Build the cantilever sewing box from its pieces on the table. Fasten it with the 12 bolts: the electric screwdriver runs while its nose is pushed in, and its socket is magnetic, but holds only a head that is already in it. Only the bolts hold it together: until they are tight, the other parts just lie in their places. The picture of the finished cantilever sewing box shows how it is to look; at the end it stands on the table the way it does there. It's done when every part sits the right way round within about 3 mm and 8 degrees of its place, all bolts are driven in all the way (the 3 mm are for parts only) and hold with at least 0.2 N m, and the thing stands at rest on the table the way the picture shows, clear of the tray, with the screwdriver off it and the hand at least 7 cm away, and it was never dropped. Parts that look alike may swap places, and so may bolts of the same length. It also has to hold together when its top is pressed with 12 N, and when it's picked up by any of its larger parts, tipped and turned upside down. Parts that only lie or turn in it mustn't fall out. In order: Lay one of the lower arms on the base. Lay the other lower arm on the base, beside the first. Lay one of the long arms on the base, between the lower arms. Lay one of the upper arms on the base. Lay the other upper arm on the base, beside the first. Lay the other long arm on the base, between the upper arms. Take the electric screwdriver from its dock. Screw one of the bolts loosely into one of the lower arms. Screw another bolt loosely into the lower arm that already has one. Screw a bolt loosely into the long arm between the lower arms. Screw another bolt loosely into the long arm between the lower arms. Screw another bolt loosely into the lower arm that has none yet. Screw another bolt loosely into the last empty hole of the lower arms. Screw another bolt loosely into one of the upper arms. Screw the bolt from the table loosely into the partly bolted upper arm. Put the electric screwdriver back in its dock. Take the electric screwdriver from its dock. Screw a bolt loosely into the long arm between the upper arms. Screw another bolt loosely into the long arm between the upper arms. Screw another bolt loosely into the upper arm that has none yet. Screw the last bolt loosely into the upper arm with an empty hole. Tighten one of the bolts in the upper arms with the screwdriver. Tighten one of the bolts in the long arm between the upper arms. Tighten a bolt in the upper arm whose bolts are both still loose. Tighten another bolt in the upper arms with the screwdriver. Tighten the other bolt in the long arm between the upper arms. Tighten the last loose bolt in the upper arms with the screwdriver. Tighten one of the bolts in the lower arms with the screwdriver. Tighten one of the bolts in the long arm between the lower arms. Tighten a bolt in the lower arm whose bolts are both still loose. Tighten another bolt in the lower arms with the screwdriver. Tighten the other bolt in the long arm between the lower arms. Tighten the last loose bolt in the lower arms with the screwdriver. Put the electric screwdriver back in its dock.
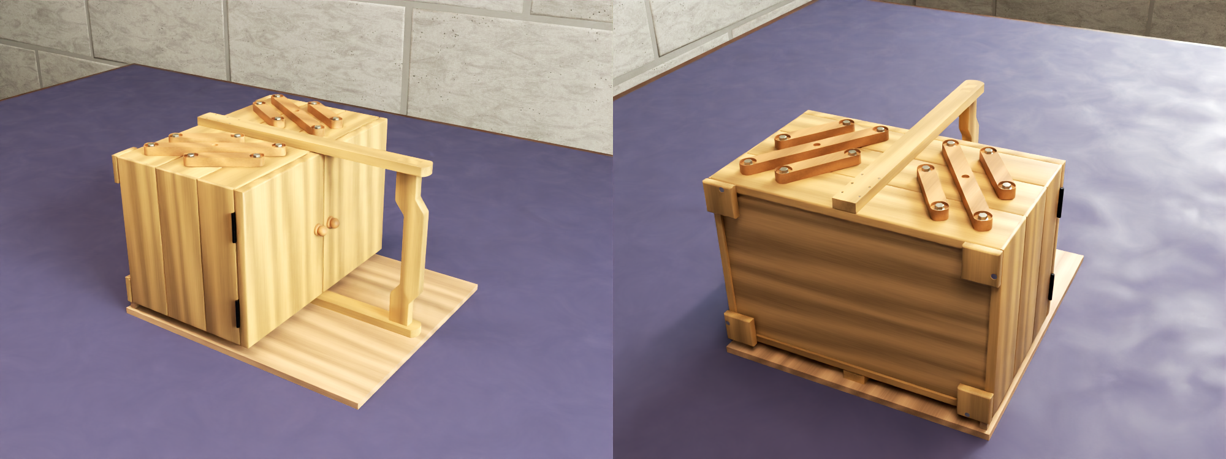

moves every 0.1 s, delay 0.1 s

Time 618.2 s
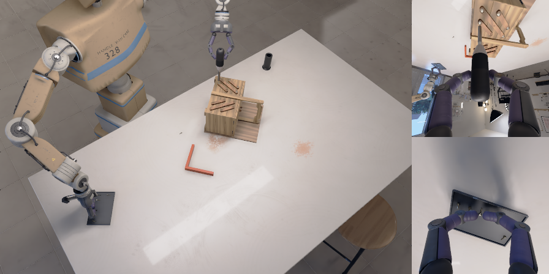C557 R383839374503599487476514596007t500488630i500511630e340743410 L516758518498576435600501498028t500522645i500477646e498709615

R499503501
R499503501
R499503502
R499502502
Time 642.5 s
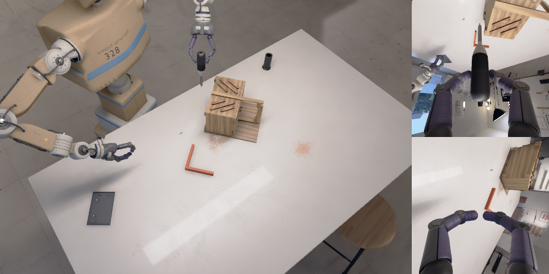C557 R418814426567567532569428508007t500488630i500512630e325734414 L498746500498576435600501498028t500522645i500477646e497700599

R476511459512527527500 L524503510499495499500
R477511460510528526500 L523504510499495499500
R477511460508530525500 L522504509500495500500
R476511458507532524500 L523505509500495500500
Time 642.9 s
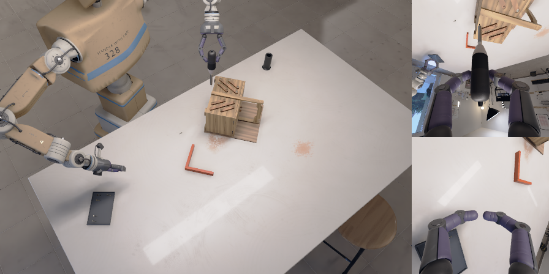C557 R407819410551583522585456469008t500488630i500512630e326734413 L508748503502576435600501504028t500522645i500477646e498702602

R476512459505532523500e519509494 L523506509500496500500
R476513461503533521500 L523505509500496499500
R477512460500534520500 L522504509499496499500
R477512461498534519500 L520505508499496500500
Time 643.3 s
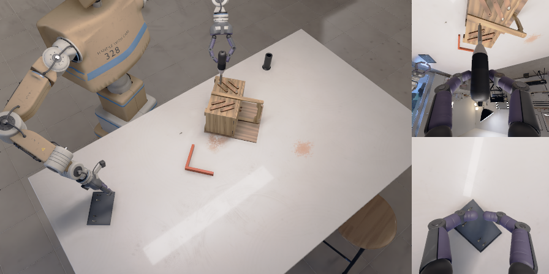C557 R395825389526596507563489423008t500488630i500512630e335738410 L519751506507576435599501511028t500522645i500477646e499704604

R477513462496535518500 L515506506500497500500
R478515464495534516500 L510508505500498500500
R484520475495524512500 L505508504
R491524486496514507500 L501507503
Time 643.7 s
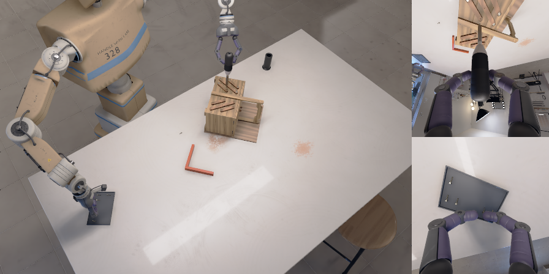C557 R386831375507600496526495403008t500488630i500512630e343742409 L525755508508576435599501514028t500522645i500477646e499706604

R496522495 L499504503
R500515500498501501500 L499502502
R500506501 L499501502
R500501502 L499501502
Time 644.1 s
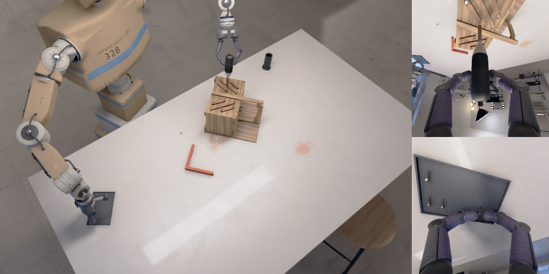C557 R384840372501600494517493402008t500488630i500512630e349747409 L525757508508575435599501514028t500522645i500477646e500708605

L499501502
hold
L499500502
L499500502
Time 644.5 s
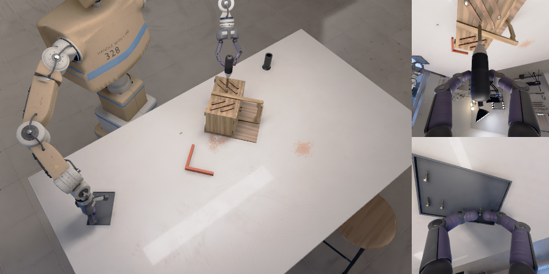C557 R384840372501600493518493402008t500488630i500512630e349748409 L525758508509575435599501514028t500522645i500477646e500709605

hold
L499499502
hold
hold
